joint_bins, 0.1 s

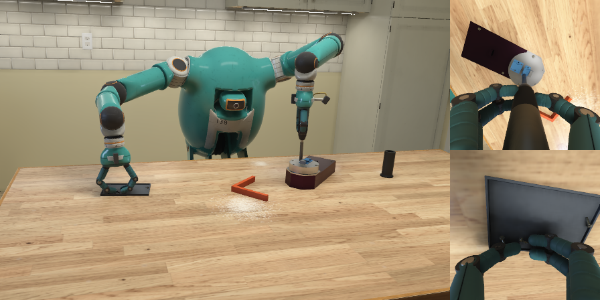R joints 71 72 -42 61 82 -79 -88, 599 -493 6, 12 5 -99, -3 100 5, 11, tips 0 -15 130, 12 13 131, -12 13 131. L joints 135 48 -106 74 -62 79 25, 595 113 179, 1 3 -100, 92 -39 0, 19, tips 0 20 129, 12 -17 129, -12 -15 130. Torso joints 391. Base. Camera 1915 -524 527, -92 26 -28, 26 97 4

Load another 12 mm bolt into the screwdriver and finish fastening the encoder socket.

128 127 128 127 128 128 128 22 128 128 128 128 128 128 128 128 128 128 128 128 128 128 128 128 8 128 128 128 128 128 128 128 128 128 128 128 128 128
